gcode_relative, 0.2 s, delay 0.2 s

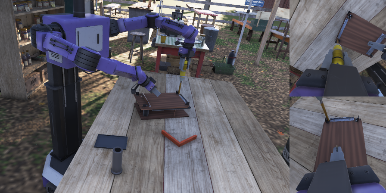R 487 195 118, 37 64 -67, 86 -51 -1, 2. L 558 373 261, 1 -1 -100, -48 -88 1, 34. Base. Camera 1014 -883 685, -44 78 -45, 84 53 10

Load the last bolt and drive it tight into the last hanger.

T1 G91 G1 X0.5 Y-0.6 Z-6.5 A0.0 B0.0 C0.0 S0.0
T2 G91 G1 X0.0 Y0.0 Z0.0 A0.0 B0.0 C0.0 S0.4
